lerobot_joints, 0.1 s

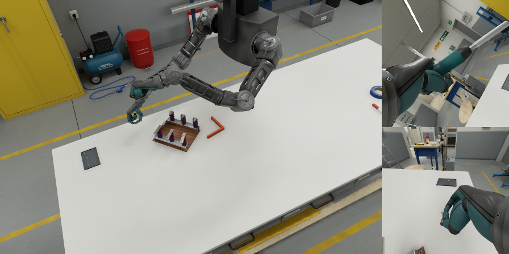R joints 31 16 -25 71 24 -49 51, 699 -163 118, 16 51 -85, 93 -37 -5, 0, tips 18 39 105, 19 52 108, 6 44 66, -10 42 59. L joints 63 20 -35 83 32 -54 -6, 763 105 510, 66 -1 -75, -62 57 -55, 0, tips 36 -63 103, 20 -36 70, 6 -34 70, -9 -32 64. Torso joints 425. Base. Camera 1078 1096 1340, -36 -60 -71, -81 59 -8
{"right_j1.pos": 30.9, "right_j2.pos": 16.3, "right_j3.pos": -25.2, "right_j4.pos": 71.1, "right_j5.pos": 24.0, "right_j6.pos": -49.1, "right_j7.pos": 51.1, "right_grip.pos": 0, "right_thumb_x.pos": 18.0, "right_thumb_y.pos": 39.3, "right_thumb_z.pos": 105.4, "right_index_x.pos": 19.1, "right_index_y.pos": 51.7, "right_index_z.pos": 107.8, "right_middle_x.pos": 6.4, "right_middle_y.pos": 44.4, "right_middle_z.pos": 66.3, "right_ring_x.pos": -9.7, "right_ring_y.pos": 41.6, "right_ring_z.pos": 59.4, "left_j1.pos": 62.6, "left_j2.pos": 20.0, "left_j3.pos": -35.4, "left_j4.pos": 83.3, "left_j5.pos": 31.9, "left_j6.pos": -53.5, "left_j7.pos": -5.5, "left_grip.pos": 0, "left_thumb_x.pos": 35.8, "left_thumb_y.pos": -63.2, "left_thumb_z.pos": 103.1, "left_index_x.pos": 19.7, "left_index_y.pos": -35.8, "left_index_z.pos": 70.3, "left_middle_x.pos": 5.5, "left_middle_y.pos": -34.3, "left_middle_z.pos": 69.6, "left_ring_x.pos": -8.8, "left_ring_y.pos": -31.7, "left_ring_z.pos": 63.6, "t1.pos": 425.5, "forward.pos": 0.0, "left.pos": 0.0, "turn_left.pos": 0.0}

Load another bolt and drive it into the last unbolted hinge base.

{"right_j1.pos": 31.3, "right_j2.pos": 17.6, "right_j3.pos": -24.3, "right_j4.pos": 69.2, "right_j5.pos": 35.0, "right_j6.pos": -47.1, "right_j7.pos": 43.7, "right_grip.pos": 0, "right_thumb_x.pos": 18.3, "right_thumb_y.pos": 41.9, "right_thumb_z.pos": 103.8, "right_index_x.pos": 19.9, "right_index_y.pos": 49.6, "right_index_z.pos": 106.2, "right_middle_x.pos": 6.4, "right_middle_y.pos": 44.5, "right_middle_z.pos": 66.3, "right_ring_x.pos": -9.7, "right_ring_y.pos": 41.6, "right_ring_z.pos": 59.4, "left_j1.pos": 60.7, "left_j2.pos": 18.1, "left_j3.pos": -38.2, "left_j4.pos": 82.7, "left_j5.pos": 24.9, "left_j6.pos": -54.2, "left_j7.pos": -2.6, "left_grip.pos": 0, "left_thumb_x.pos": 34.6, "left_thumb_y.pos": -65.4, "left_thumb_z.pos": 102.0, "left_index_x.pos": 20.8, "left_index_y.pos": -44.7, "left_index_z.pos": 57.3, "left_middle_x.pos": 5.4, "left_middle_y.pos": -46.3, "left_middle_z.pos": 58.6, "left_ring_x.pos": -9.3, "left_ring_y.pos": -40.8, "left_ring_z.pos": 52.8, "t1.pos": 425.6, "forward.pos": 0.1, "left.pos": 0.0, "turn_left.pos": 0.0}
